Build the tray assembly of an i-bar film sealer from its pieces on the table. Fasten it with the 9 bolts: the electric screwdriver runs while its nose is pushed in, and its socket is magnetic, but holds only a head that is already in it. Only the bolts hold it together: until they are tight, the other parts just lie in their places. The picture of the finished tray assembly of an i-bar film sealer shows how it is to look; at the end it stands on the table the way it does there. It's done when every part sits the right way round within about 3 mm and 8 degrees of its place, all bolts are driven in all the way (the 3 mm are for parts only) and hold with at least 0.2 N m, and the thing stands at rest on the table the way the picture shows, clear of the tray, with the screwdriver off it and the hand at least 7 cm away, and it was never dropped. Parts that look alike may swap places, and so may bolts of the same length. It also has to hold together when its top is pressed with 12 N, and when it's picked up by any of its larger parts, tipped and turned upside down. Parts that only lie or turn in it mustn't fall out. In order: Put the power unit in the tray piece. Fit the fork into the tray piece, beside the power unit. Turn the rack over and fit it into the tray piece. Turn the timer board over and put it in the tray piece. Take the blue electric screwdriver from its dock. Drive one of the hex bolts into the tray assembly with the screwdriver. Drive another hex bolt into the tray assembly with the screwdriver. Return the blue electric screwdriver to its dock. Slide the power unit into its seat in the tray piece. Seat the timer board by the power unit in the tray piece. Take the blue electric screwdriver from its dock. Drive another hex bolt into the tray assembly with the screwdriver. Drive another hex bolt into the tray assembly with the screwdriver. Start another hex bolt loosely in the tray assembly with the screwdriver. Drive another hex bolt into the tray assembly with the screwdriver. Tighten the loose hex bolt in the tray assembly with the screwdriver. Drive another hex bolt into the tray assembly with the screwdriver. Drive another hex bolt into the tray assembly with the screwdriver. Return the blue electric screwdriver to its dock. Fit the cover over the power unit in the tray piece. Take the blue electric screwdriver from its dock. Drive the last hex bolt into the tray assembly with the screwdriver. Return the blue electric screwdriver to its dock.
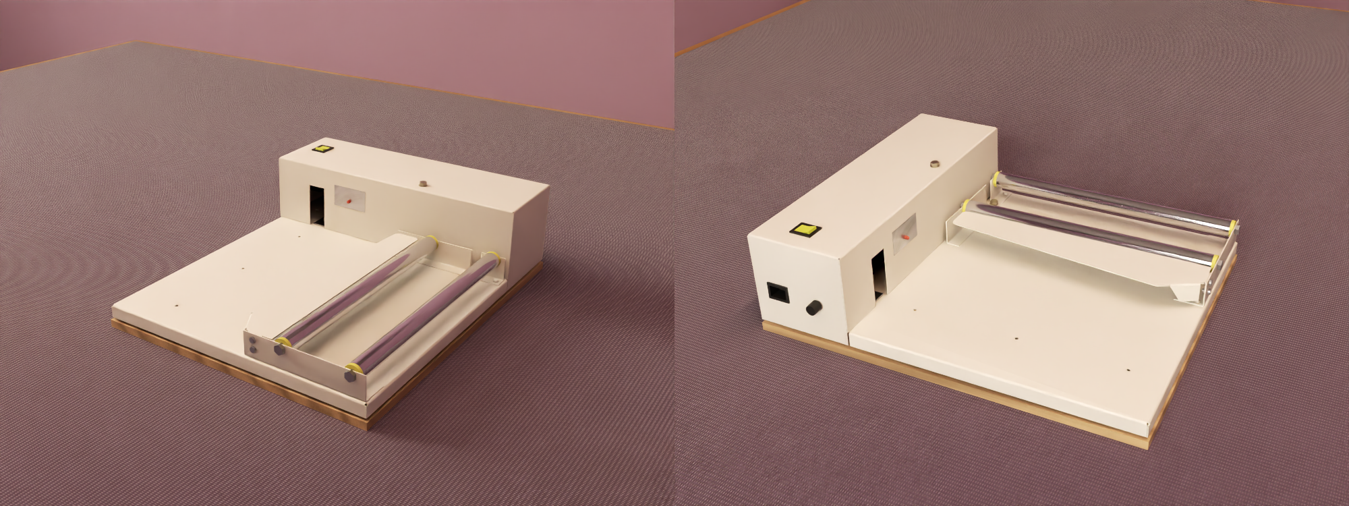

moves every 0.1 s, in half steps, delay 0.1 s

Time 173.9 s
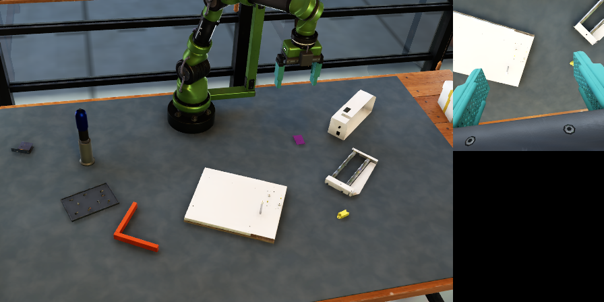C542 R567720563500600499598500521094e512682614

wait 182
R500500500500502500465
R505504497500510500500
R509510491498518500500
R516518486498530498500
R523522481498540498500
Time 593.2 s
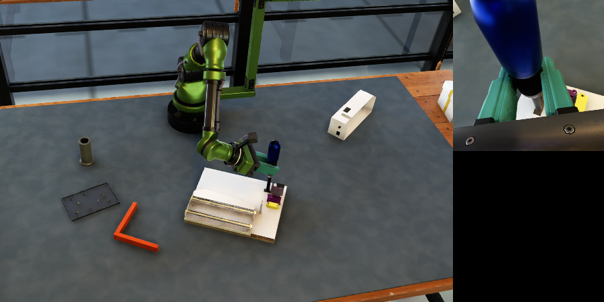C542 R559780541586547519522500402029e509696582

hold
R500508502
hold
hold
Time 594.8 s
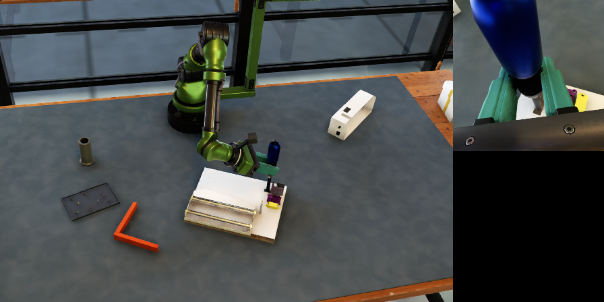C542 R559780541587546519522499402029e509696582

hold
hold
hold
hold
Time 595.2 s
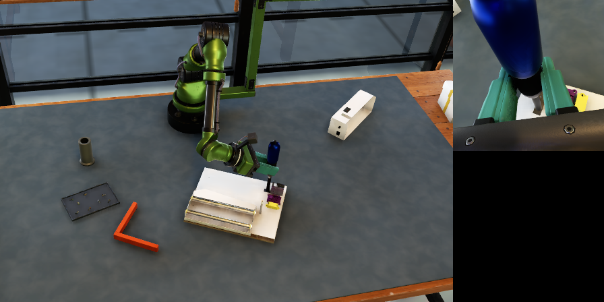C542 R559780541586546520523499403029e509696582

hold
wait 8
R500506502
R500502502
R500500500
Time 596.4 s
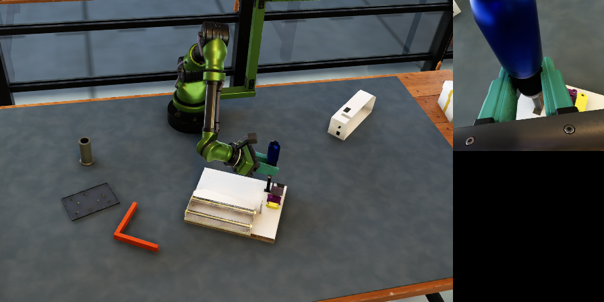C542 R559780541587546519522499402029e509696582

R500498500
hold
hold
hold
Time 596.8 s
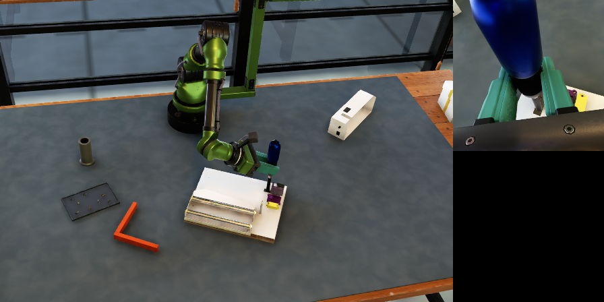C542 R559780541586547519522499402029e509696583

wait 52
R500498500
R500492500500500500500
R500482500
R500470500
R498462498
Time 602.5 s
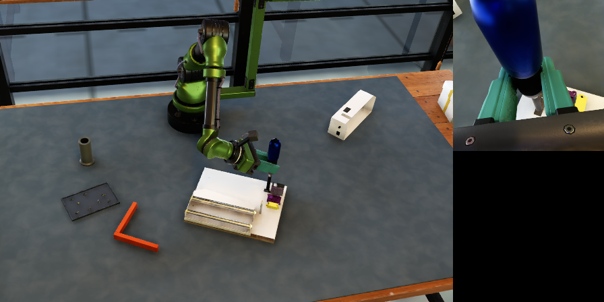C542 R559776541586547519522499402029e509694585

R492456497
R478454497500504502500
R464456497499508504500
R445464492501510504500
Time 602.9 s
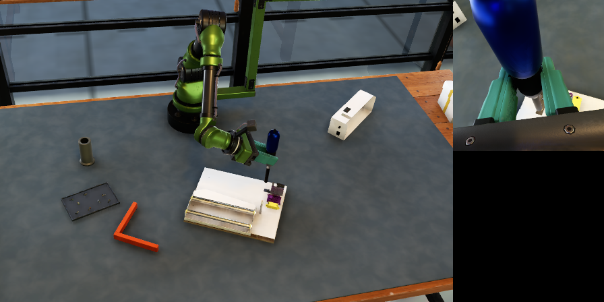C542 R554767540586549516519499402029e506690591

R427472490501514506500
R415480490501516508500
R410486491501518508500
R409488489501518508500
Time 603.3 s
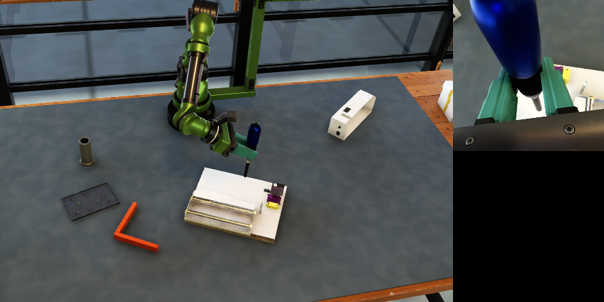C542 R536762538584553506507501400029e500686596

R409490487501518506500
R409492485501518506500
R407492487499520506500
R407492489499520506500
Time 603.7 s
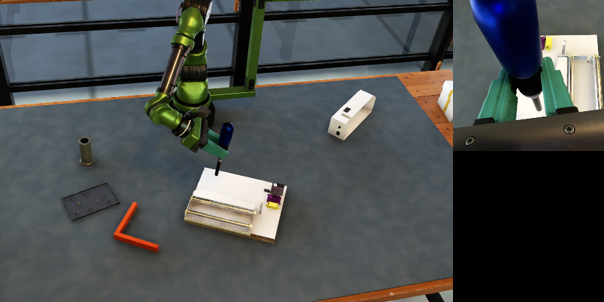C542 R516760535581558494492501400029e495685598

R405494488499520504500
R405498488499520504500
R405500488500520502500
R406500491500520502500
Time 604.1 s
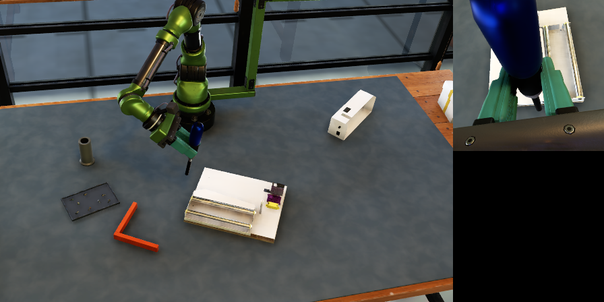C542 R495760532578560482477500403029e489686596

R406502491500520502500
R407502489498520502500e477514477
R405506488498520500500
R407506489498520500500
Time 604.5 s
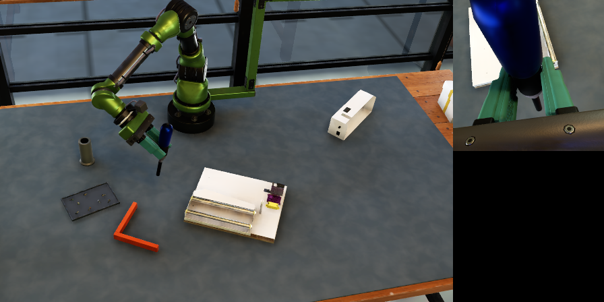C542 R474761530574560469462499407029e483689591

R405508486496520499500
R407510487496522497500
R409512489497522495500
R408512491496520497500
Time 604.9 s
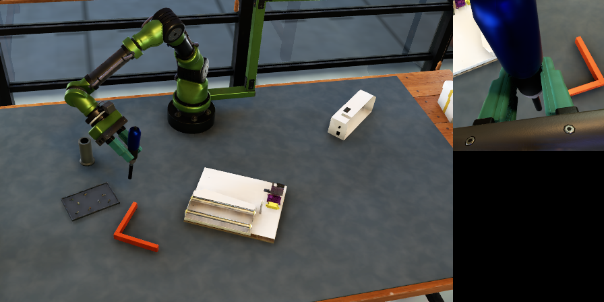C542 R453763527569558457448498415029e474695586

R408512491496520497500
R409512489497520495500
R409514489495520495500
R409516487495520495500
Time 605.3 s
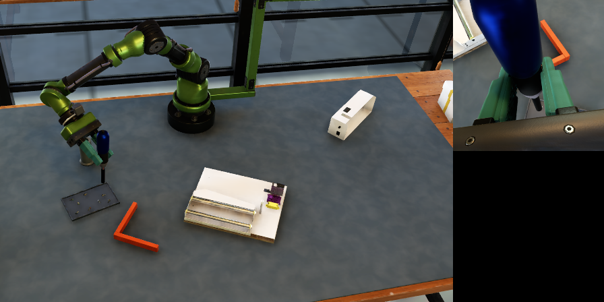C542 R432766525564555446436498423029e462703583

R407518487495518493500
R415522490495516493500
R424524493495516493500
R440526494497514495500
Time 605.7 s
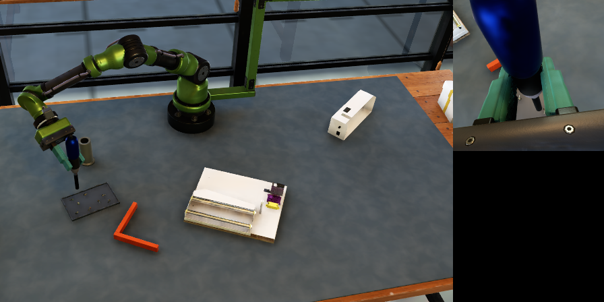C542 R414771523559550436427499432029e449715582

R458528494496510497500
R477524495
R490518497
R496512497
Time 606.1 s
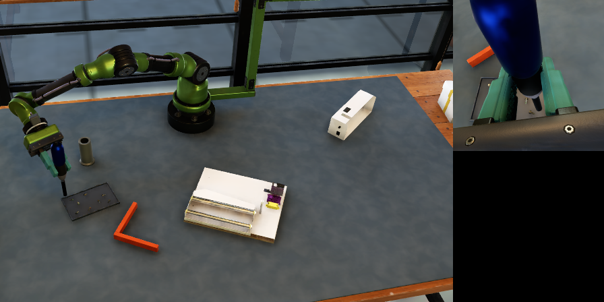C542 R407777522557548433424499435029e444721581

hold
hold
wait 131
R502502502500500498500
R507506505
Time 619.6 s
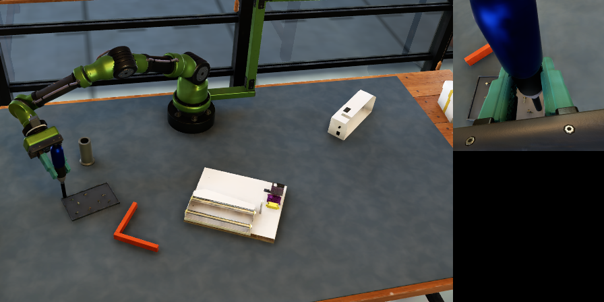C542 R407777522557548433424499435029e444722581

R513512510
R518514513
R517516510e509496493
R511514506
